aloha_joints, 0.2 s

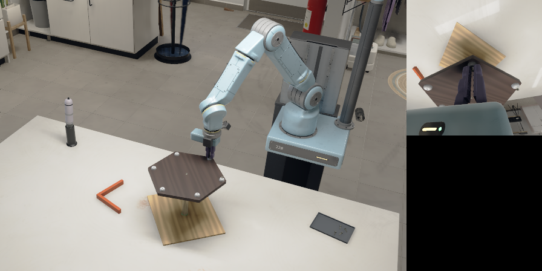R joints 33 36 1 107 -9 43 -40, 479 -256 220, 1 3 -100, 9 100 3, 6. Torso joints 589. Base. Camera 1855 178 1266, -79 -27 -56, -36 93 6
[0.572, 0.624, 0.016, 1.875, -0.159, 0.759, -0.699, 0.08, 0.589, 0.000, 0.000, 0.000]

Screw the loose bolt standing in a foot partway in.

[0.480, 0.632, -0.111, 1.874, -0.026, 0.752, -0.342, 0.00, 0.589, 0.000, 0.000, 0.000]
